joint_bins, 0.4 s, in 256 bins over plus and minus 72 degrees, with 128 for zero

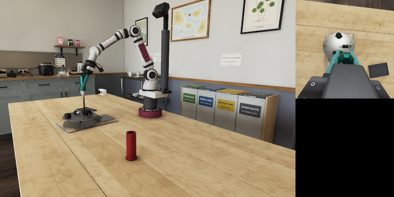R joints 20 16 108 4 40 -41, 440 -125 219, 41 0 -91, 0 -100 0, 31. Camera 809 1027 377, -60 -78 -19, -80 61 1

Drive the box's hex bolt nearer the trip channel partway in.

128 128 128 128 127 128 1
